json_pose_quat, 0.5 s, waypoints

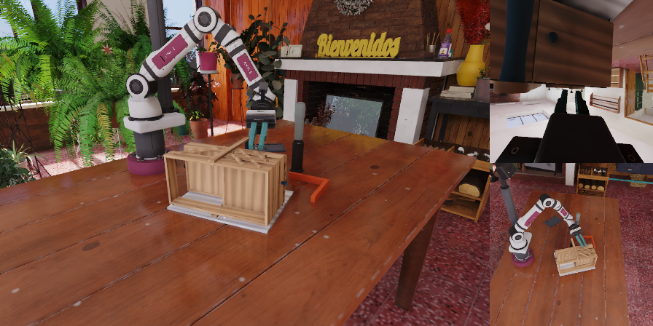R 464 64 172, 57 -74 -34, 79 61 2, 14. Camera 954 -446 395, -67 65 -36, 69 72 -1
{"arm": {"position": [0.464, 0.064, 0.172], "rotation": [0.516, 0.368, 0.733, -0.247], "gripper": 0.014}}

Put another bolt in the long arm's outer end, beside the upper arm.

{"arm": {"position": [0.428, 0.109, 0.199], "rotation": [0.515, 0.371, 0.731, -0.250]}}
